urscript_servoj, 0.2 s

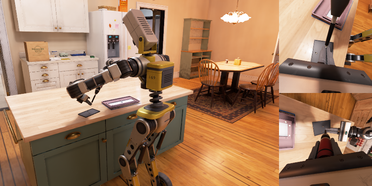R joints 73 19 -74 87 -91 68 -133, 470 65 206, 0 57 -82, -25 79 55, 35. L joints 54 50 -71 82 -69 61 -75, 470 168 78, -1 -67 -74, -100 1 0, 2. Torso joints 423. Base. Camera -730 1027 620, 60 -74 -30, -77 -63 2
servoj([1.2757, 0.3364, -1.2924, 1.5116, -1.5891, 1.1790, -2.3157]) # right
rq_move(175) # right
servoj([0.9435, 0.8667, -1.2406, 1.4312, -1.2118, 1.0586, -1.3090]) # left
rq_move(251) # left
set_torso([0.423])
set_base([0.000, 0.000, 0.0000])

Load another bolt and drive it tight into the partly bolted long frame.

servoj([1.2732, 0.3385, -1.2884, 1.5126, -1.5861, 1.1769, -2.2148]) # right
rq_move(255) # right
servoj([0.9446, 0.8637, -1.2406, 1.4295, -1.2121, 1.0589, -1.3083]) # left
rq_move(254) # left
set_base([0.000, 0.000, -0.0003])
